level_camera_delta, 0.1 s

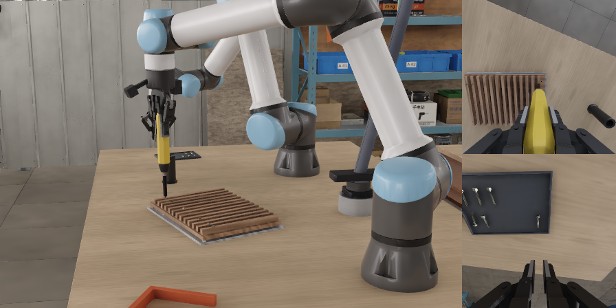R -269 465 2305, -11 95 29, -94 0 -34, 12. L -181 313 1653, 0 100 1, -50 0 87, 29. Camera 539, 0 23 97, 100 0 0

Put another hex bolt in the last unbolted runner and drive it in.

L500503500500500500491
